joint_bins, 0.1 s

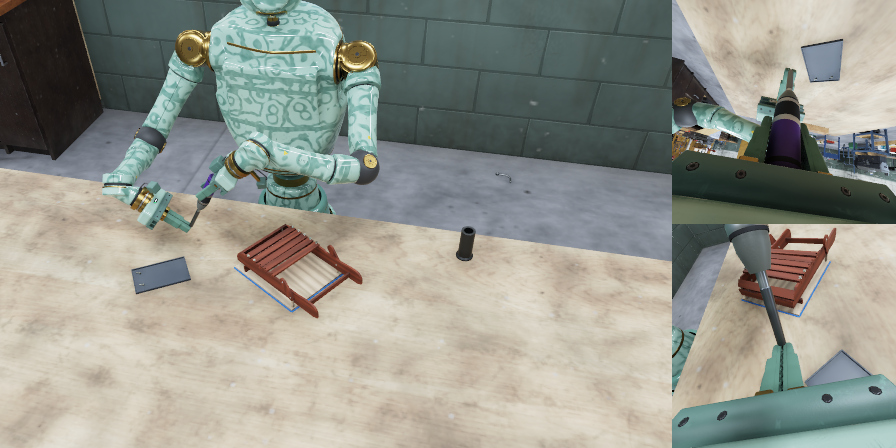R joints 32 27 -16 87 120 -112 142, 479 -158 105, -7 80 -60, 100 8 0, 2. L joints 63 16 -56 100 95 -80 4, 474 -89 235, 6 -75 -66, 100 8 0, 32. Torso joints 314. Base. Camera 1659 533 1214, -74 -17 -65, -22 98 0

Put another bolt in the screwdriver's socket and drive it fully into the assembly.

128 128 128 128 128 128 128 0 128 128 128 128 128 128 128 1 128 128 128 128
